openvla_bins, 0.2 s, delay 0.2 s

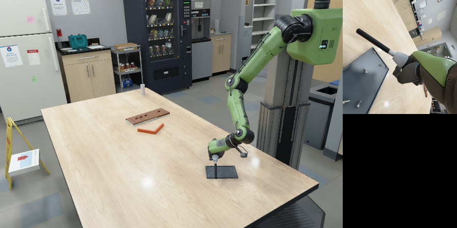R 211 216 1307, -5 59 80, -100 -6 -2, 0, tips 35 64 102, 20 38 68, 6 37 67, -10 34 62. Base. Camera 778, -4 -92 -40

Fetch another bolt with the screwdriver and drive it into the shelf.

132 124 144 132 138 139 0 128 128 128 128 128 128 128 128 128 128 128 128 128 128 128
